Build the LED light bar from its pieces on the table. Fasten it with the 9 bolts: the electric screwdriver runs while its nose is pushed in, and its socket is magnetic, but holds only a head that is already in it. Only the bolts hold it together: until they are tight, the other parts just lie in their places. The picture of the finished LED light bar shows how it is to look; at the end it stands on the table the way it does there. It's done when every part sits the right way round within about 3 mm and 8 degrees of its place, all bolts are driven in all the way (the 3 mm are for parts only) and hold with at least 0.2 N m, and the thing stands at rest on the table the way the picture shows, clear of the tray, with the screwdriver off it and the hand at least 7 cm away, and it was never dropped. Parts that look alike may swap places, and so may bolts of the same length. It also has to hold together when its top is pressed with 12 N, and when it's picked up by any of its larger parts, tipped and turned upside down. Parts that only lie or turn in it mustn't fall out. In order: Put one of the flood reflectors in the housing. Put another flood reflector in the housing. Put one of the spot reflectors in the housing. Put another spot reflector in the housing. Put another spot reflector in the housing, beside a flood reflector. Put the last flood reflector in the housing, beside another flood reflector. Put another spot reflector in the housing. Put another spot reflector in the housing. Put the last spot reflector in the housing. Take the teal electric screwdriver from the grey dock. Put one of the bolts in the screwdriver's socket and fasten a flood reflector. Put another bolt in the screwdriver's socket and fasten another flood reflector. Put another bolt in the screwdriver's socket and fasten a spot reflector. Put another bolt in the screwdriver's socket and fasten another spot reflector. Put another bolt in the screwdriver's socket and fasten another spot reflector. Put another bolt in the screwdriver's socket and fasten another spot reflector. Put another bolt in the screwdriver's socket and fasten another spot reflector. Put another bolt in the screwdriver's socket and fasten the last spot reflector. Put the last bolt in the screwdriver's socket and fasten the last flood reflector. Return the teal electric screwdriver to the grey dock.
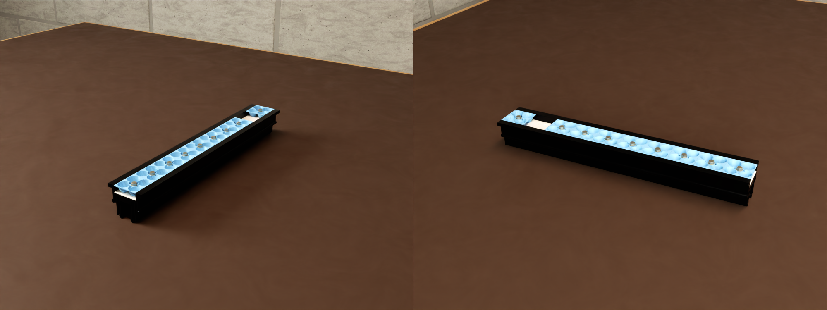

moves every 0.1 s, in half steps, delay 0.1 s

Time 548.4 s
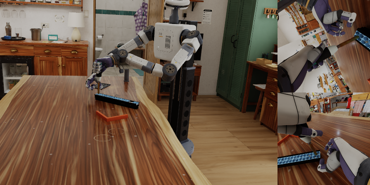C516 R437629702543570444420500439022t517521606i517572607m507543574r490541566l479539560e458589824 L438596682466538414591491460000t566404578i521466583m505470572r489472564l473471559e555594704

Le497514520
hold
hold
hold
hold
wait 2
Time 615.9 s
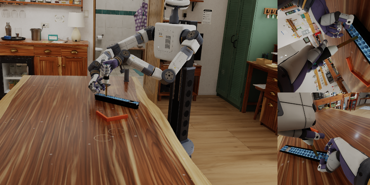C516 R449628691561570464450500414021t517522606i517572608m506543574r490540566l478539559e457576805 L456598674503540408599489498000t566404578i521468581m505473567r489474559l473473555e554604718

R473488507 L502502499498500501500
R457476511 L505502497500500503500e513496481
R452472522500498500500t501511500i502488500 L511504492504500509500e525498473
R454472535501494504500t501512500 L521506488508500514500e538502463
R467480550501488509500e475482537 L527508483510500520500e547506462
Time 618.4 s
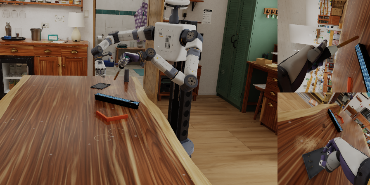C516 R439629783506600501534499406002t518534607i518560608m506543574r490540566l479539560e453558878 L476585692450557435586542471000t566404578i521468581m505473567r489474559l473473555e590610704

R502544523 L524466581509534513500
R500532510500496503500 L523470570508530511500
R500520503 L517476552506522508500
R500508500 L511486529505512504500
R502504499
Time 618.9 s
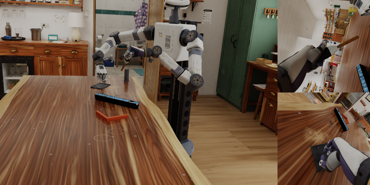C516 R439638789501600500540500408002t518534607i518560608m506543574r490540566l479539560e455560880 L481577711429553454570553452000t566404578i521468581m506473567r489475559l473473555e598607700

hold
R500500500 L500500500
hold
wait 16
R503502500
R506504501500498500500
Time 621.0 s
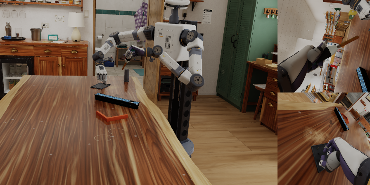C516 R439639789501600500540500408002t518534607i518560608m506543574r490540566l479539560e455560880 L481576712427553457569554451000t566404578i521468581m505473567r489475559l473473555e598607700

R507506503500496500500
R507506503500494500500
R507506503
R506506501500496500500
R504506502
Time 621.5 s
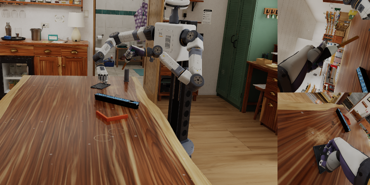C516 R441641789501600500543500410002t518534607i518560608m506543574r490540566l479539560e455561880 L481576712427553457569554451000t566404578i521468581m505473567r489475559l473473555e598607700

R501508502
R500510500
R500510500
R500510500
R500510500
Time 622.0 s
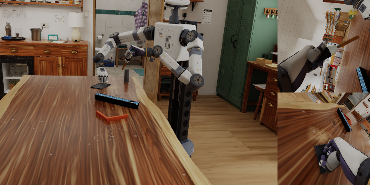C516 R441643790501600500544500410002t518534607i518560608m506543574r490540566l479539560e455562879 L481576712427553457569554451000t566404578i521468581m505473567r489475559l473473555e598607700

R502510499
R500500500
hold
hold
hold
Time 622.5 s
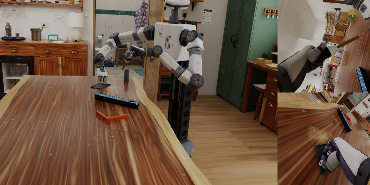C516 R441643789501600500544500410002t518535606i518559607m506543574r490540566l479539560e455562879 L481577712427553457569554451000t566404578i521468581m506473567r489475559l473473555e598607700

R501500502
hold
Ri500500501
hold
hold
hold
Ri499501500
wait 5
R500502500
R500504500
hold
Rt500501499i500499500
Rt500503498i500497499m500500498r500500498l500500499
Rt500506497i501495498m500500497r500500497l500500497
Ri501495498m500500497l501500497
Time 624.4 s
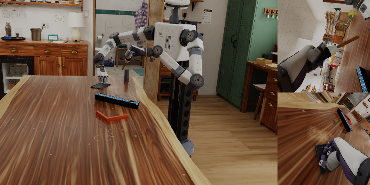C516 R441643789501600500544500410001t518535606i518559607m506543574r490541566l479539560e455562879 L481576712427553457569554451000t566404578i521468581m505473567r489475559l473473555e598607700

Rm500500497r500500497
R500500500t500502499i500497499m500500497r500500497l501501497
Rm500500497
Rt500503500m500500497r500500497
Ri501497499m500500497r500500497l500500498
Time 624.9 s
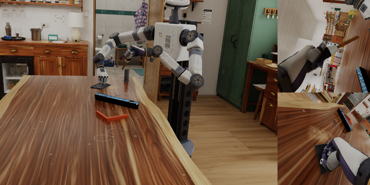C516 R441644790501600500544500410000t518540604i519554606m507543568r490540561l479540555e455562879 L481576712427553457569554451000t566404578i521468581m505473567r489475559l473473555e598607700

Rt501504499m500500497l500500498
Rt501502500i500499501m500500497r500501497l500500498
Rt500498501i499502502m500501498r499501499l500501499
Rm500501503r499501502l500500502
Rm500500505r500500505l500500504
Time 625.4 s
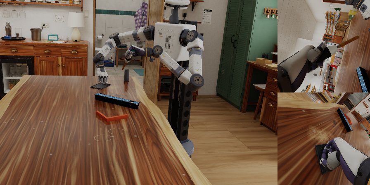C516 R441644790501600500544500410000t518540605i519554607m507544564r490541557l479540552e455562879 L481576712427553457569554451000t566404578i521468581m506473567r489475559l473473555e598607700

R500504500m500500505r500501504l500500503
Rm500500505r500500503l500500503
Rt500504500i500497501m500500506r500499505l500499504
hold
Ri500497501
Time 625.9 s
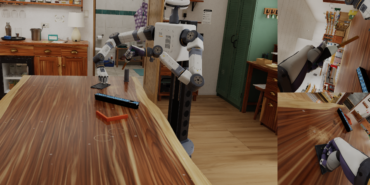C516 R441643789501600500544500410000t517540606i519554607m507543573r490541564l479539558e455562879 L481576712427553456569554451000t566404578i521468581m505473567r489475559l473473555e598607700

Rt500500499i500501500
R500504503t500503498i500498499m500500498r500500498l500500499
Rt501504497i501497498m500500497r500500497l501500497
Rt501503498
Rt501504498m500500497r500500497
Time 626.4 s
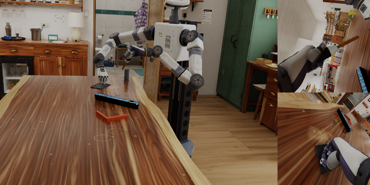C516 R441643789501600500544500410000t518540606i519554607m507544572r490540564l479539558e455562879 L481577712427553457569554451000t566404578i521468581m506473567r489475559l473473555e598607700

Rt500503499m500500497r500500497l500500498
Rm500500497l500500498e513530508
Rm500500497r500501498l500501498
hold
Ri500498499r500501499
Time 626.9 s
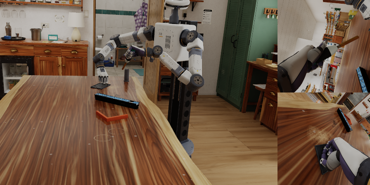C516 R441643789501600500544500410000t518540606i520553607m507544568r490540561l479539555e456566880 L481577712427553457569554451000t566404578i521468581m506473567r489475559l473473555e598608700

hold
hold
hold
hold
hold
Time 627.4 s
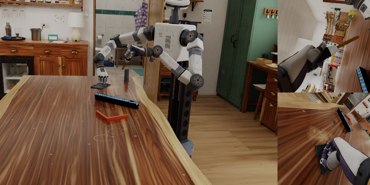C516 R441643790501600500544500410000t518540606i519554607m507544567r490541560l479540554e456566880 L481576712427553457569554451000t566404578i521468581m505473567r489475559l473473555e598608700

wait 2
R500500500 L497500502
R500496500 L495500503
R502484496500504497500 L492502506
R507468493501508494500t500504498i500497499r499501499 L490502507503500500500
R521444488504520488500i501496499m500501499r499501498l500501499 L492504506
R534428486506532481500t501505498i501495498m500501498l500501498 L495504506
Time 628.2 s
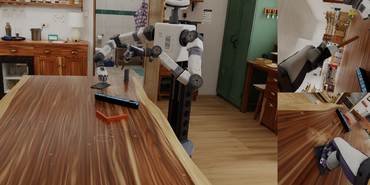C516 R443639789504600501540499408000t518541606i519554607m507544567r490541560l479540554e456564881 L479577713427553457569555452000t566404578i521468581m505473567r489475559l473473555e596609701

R553432484506540474500t501505497i501494497m500500497r500501498 L499504506
R568450488505544469500t501506497m500500497r500501498l500501498 L499506506
R581474496503548466500r500501498 L499506506
R590490502499550464500m500501498 L497506507
R588498499496550463500 L497504507
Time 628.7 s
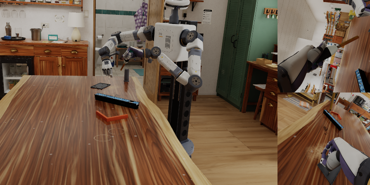C516 R457626786526597500507499400000t518541606i519553608m507544564r490543557l478542552e458559886 L479579714427553457569555452000t566404578i521468581m505473567r489475559l473473555e596610702

R577496491493550466500 L497504507
R558492478492548469500 L497506507
R537486466489544471500 L497506507
R517480451486542473500t501505497 L497506507
R503478442484542474500 L497506507
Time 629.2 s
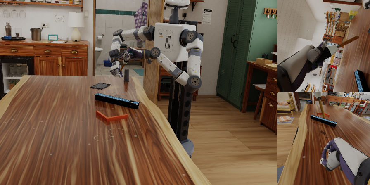C516 R475624781548585479464497407000t518541606i519553608m507545563r490543557l478542551e462557892 L478580716427553457568555452000t566404578i521468581m505473567r489475559l473473555e595611704

R494476436483542476500 L497506507
R490476434483540476500 L498506504
R488474435481540477500 L498504504
R489474437482542478500 L499504506
R490474438482542478500i501494496
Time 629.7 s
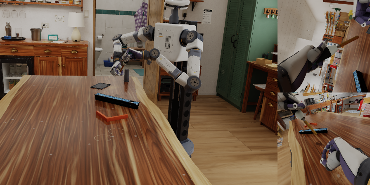C516 R474617762552566446430496429000t518541606i519553608m507545563r490543557l478542551e463573886 L477582718427553457569555452000t566404578i521468581m505473567r489475559l473473555e595612706

R487476443485538479500e532590470
R489482457488528484500 L500500500
R495488472493520490500
R498496487
hold
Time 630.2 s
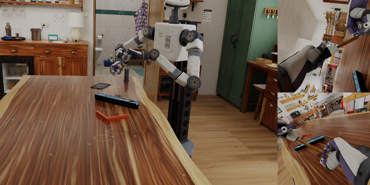C516 R472612751544553428415501448000t518541606i519553608m507545562r490543557l478542551e469587881 L477583718427553457569555452000t566404578i521468581m505473567r489475559l473473555e595612706

L501498502
hold
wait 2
Rt500505498
R501498502
hold
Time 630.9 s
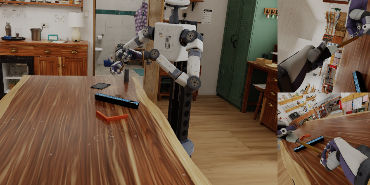C516 R472611750544553427414501449000t518541606i519553608m507545562r490543557l478542551e469589881 L477583718427553457569555452000t566404578i521468581m505473567r489475559l473473555e595612706

hold
R500500500
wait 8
L498502501
L498506501
L498508504
L497508507
L499506506
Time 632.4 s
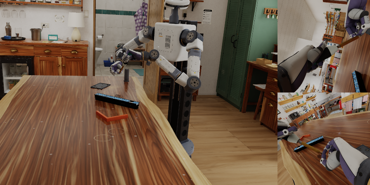C516 R472611750544553427414501449000t518541606i519553608m507545562r490543557l478542551e469588881 L476584718427553457568555452000t566404578i521468581m505473567r489475559l473473555e596613707

L501504504
L500502503
L498498504
L497498502
Ri502493495 L496500501
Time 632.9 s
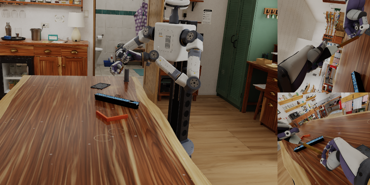C516 R472611750544553427414501449000t517541606i519553608m507545562r490543557l478542551e469588881 L476585719427553457568555452000t566404578i521468581m505473567r489475559l473473554e595613708

Rt501504498 L497502500
L500502497
Ri500493495 L503502498
R502498499498500501500 L506502501
R500498500498502501500 L505500504502496499500
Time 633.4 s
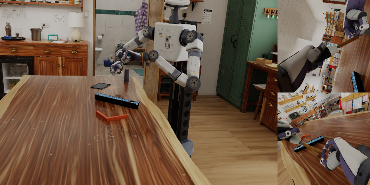C516 R472611750544553427414501449000t517541606i521553607m507545562r490543557l478542551e469588881 L476586719427554458568555452000t566404578i521468581m505473567r489475559l473473555e595613708

R500500500498506504500t501506497i501494496 L503498505504494495500
R500502500497508507500t501506496i501496498 L501498502506490491500
R502500499496510508500t501506497 L499498498506486488500
R500500500494512509500i501496498 L500500497506484488500
R501500502494512509500 L503502498508484487500
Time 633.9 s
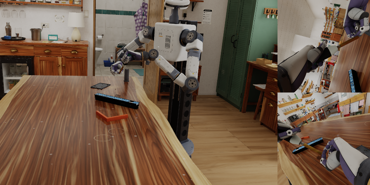C516 R472611750536553423411495454000t518541606i520552607m507545562r490543557l478542551e475595881 L476586719434560454575552460000t566404578i521468581m505473567r489475559l473473554e591615712

R501500502495512511500 L508504497508484487500
R503498500495512511500e533530498 L508504497508484487500
R503498500494512509500 L507502500508484487500
R502500503494512509500 L507500503508484487500
R502502503496510508500 L506498505506488488500
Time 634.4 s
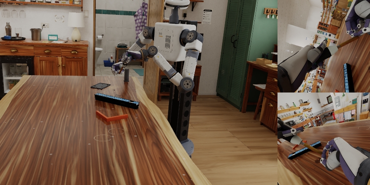C516 R471611750525552418408486463000t518542606i520552607m507545562r490543557l478542551e482601881 L478588718447568450585546473000t566404578i521468581m505473567r489475559l473473554e585616716

R501502502496508505500 L503498505504490492500e481496501
R502500499498502501500 L500500503502498499500
R499500498502496496500 L496500501498506504500
R499500498506488491500 L493498500495514511500
R499500498506484488500 L493496500492520516500
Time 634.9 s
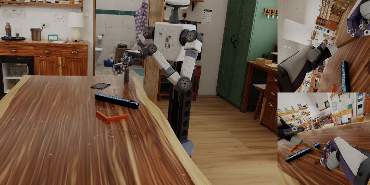C516 R471611750520551416407483467000t518542606i520552607m507545562r490543557l478542551e486604880 L479588719452571449587543477000t566404578i521468581m505473567r489475559l473473554e583616717

R499500498508480484500 L493494500490526520500
R499498498510478483500 L493494500488528521500
R499498498510476483500 L494494502489526523500
R499500498512476482500 L492494503490524520500
R497500500512474479500 L493494505492520516500m500497494
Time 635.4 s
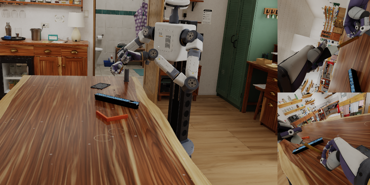C516 R472612750543553427414500449000t518542606i520552607m507545562r490543557l478542551e468587880 L476586719429555456570554453000t566404578i521468581m505473567r489475559l473473554e595612707

R497498500513472476500 L495494503493518515500
R497500500513472476500 L496496505495516513500
R497498500512474479500 L497496502496514512500i501501495
R498500501506488491500e476468487 L498498501499506506500
R503500500498504504500 L500498500502498499500
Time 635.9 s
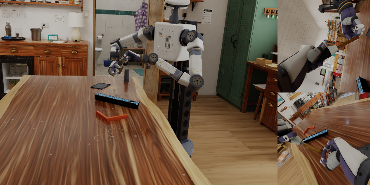C516 R472611750566550444428520433000t518542606i520552607m507545562r490543557l478542551e457573876 L474585720418544464557558441000t566405578i521468581m506473567r489475559l473473554e600608702

R507500503492516513500 L503500500505490494500
R506498501488522518500e541556520 L504498499507486490500
R504498499488526521500 L509500499508484487500
R503498500488528521500 L509496496508484487500
R498498501492520513500 L509496496506488491500
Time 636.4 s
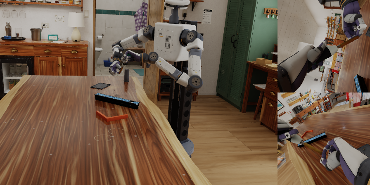C516 R472611750553552433419508442000t518542606i520552607m507545562r490543557l478542551e463580879 L475585720423550460564556447000t566405578i521468581m506473566r489475559l473473554e597611705

R498500501496510505500 L507494495
L503496498
hold
hold
hold
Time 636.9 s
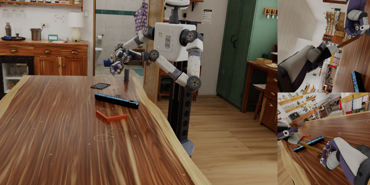C516 R472611750543553427414501449000t518542606i520552607m507545562r490543557l478542551e468587881 L476584719427553457568555452000t566405578i521468581m506473566r489475559l473473554e596612707

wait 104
R500498500501500502500t500504498i500497499m500500502 L500490500
R498500501502500503500t500499499i500502500m500499506r500499502l500499501 L501476502
R494502502505498504500t500494501i499507501m500497508r500498507l501497506 L503450500502498499500
R489504505509498506500t500493501i499508501m499498508r500498505l501498505 L504426499502496499500
R484506509514498510500t500494501m499500506l500499503 L503408500
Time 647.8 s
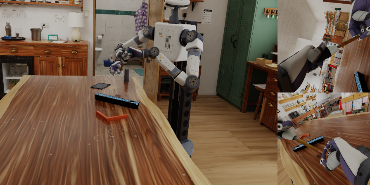C516 R471612750543555429414500449000t518539606i519556607m507543569r490541561l479540555e467586880 L477578719428554456569555453000t566405578i521468581m506473566r489475559l473473554e593611705

R484510512518498512500m500501504r500500502l500500502 L502400503502496499500
R481510511520496515500 L501396504500494500500
R478510513523496515500r500500502 L500394507500494500500
R474508516526496519500r500500502l500500502 L501404512502490499500
R474510519527494517500r500500502 L503420518502480499500
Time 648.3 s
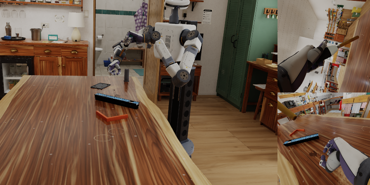C516 R466615754537572441416499446003t518534607i519560608m507543574r490541564l479539558e463581879 L477552720430553453571555456000t566405578i521468581m506473566r489475559l473473554e574601699

R474512516527494517500 L507452524500468497500e419456511
R472516515526496519500 L511488529500458497500e435456505
R473516514526496519500 L512524523500462500500e468468493
R474516516527494517500 L509550513500474500500
R476512515527494517500 L505566504502488499500
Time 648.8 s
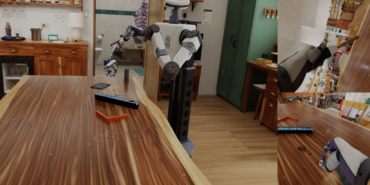C516 R457620759525590464419499441003t518534607i518560608m507543574r490541566l478539559e458577875 L480549725447554434581555479000t566405578i521468581m506473566r489475559l473473554e558590699

R474510516526496519500 L501574502502494499500e543552519
R476512515524496517500 L500576503
R476514515524496517500 L501578504
R479518512524496517500 L501578502502498499500
R479520512522496517500 L503578500
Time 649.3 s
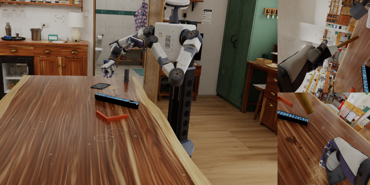C516 R451623764513598484421500438003t518534607i518560608m507543574r490541566l478539559e456576871 L480567725449554433582554481000t566405578i521468581m506473566r489475559l473473554e568600702

R483520510518496514500 L502576499500498500500
R486520508515496511500 L502574499500496500500e547526508
R489518505511498509500 L501572502m500497494
R492516506507498507500 L501570504
R495512506505500504500 L501556504503498500500
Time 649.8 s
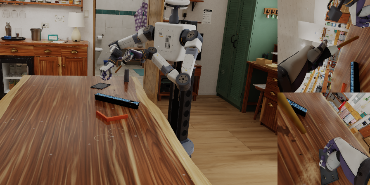C516 R447628766502600498423500436003t518534607i518560608m507543574r490541566l478539559e455577867 L480587725451554432582554483000t566405578i521468581m506473566r489475559l473473554e580608705

R496508505504500502500 L501534502
Re496494498 L500516500
hold
hold
hold
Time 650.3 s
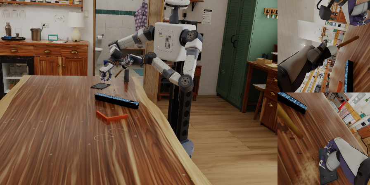C516 R446630767501600500423501436003t518534607i518560608m507543574r490541566l478539559e455577866 L480594725451554432582554484000t566405578i521468581m506473566r489475559l473473554e585611707

L501498502500500500500
hold
R500500500
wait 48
R502500499 L500498500
R508502494501496502500 L500498493
R520506486500490503500 L500498486
R537510473497482502500 L499498474
R552516466497478502500 L498498462e513484474
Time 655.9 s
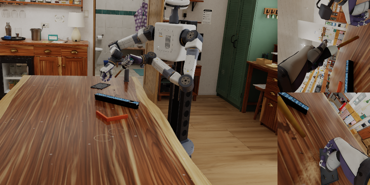C516 R449630765500600500426500432003t518534607i518560608m507543574r490541566l478539559e455579864 L480594723451554431582554484000t566405578i521468581m506473566r489475559l473473554e586610705

R557528462497476502500 L497498451
R550536467497478502500 L498498445
R532536480498486501500 L498498450
R514528492 L498498460
R506520501 L499498471
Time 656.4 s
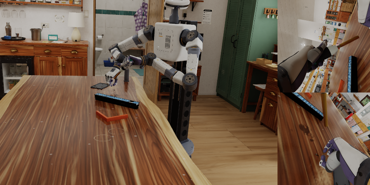C516 R460638757498600498439497421003t518534607i518560608m507543574r490541566l478539559e457585860 L479593711451554431582554484000t566405578i521468581m506473566r489475559l473473554e591605698

R502510503 L498498484
R500504503
hold
hold
hold
